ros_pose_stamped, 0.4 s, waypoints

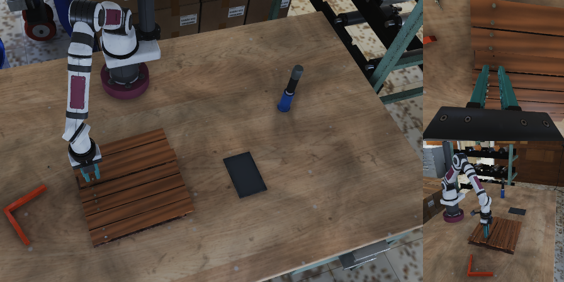R 386 -182 68, 0 0 -100, -5 100 0, 18. Camera 1003 -117 1210, -47 24 -85, 32 94 8
pose: {position: {x: 0.3857, y: -0.1820, z: 0.0676}, orientation: {x: -0.026, y: 1.000, z: 0.002, w: 0.001}}
gripper: {position: 0.0185}

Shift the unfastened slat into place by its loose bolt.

pose: {position: {x: 0.3847, y: -0.1830, z: 0.0609}, orientation: {x: -0.026, y: 1.000, z: 0.002, w: 0.001}}
gripper: {position: 0.0237}
